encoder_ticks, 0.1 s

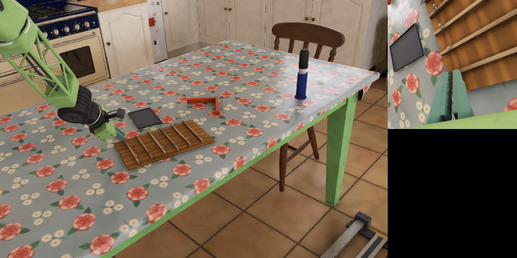R joints -15 55 94 -97 15 159, 1047 190 30, 59 -12 -80, -65 -65 -38, 5. Torso joints 609. Base. Camera 250 -506 633, 77 40 -50, 43 -90 -7
1882,2670,3113,940,2220,3854,5,609,0,0,2048

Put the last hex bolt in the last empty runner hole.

1882,2672,3112,938,2221,3856,3,609,0,0,2048
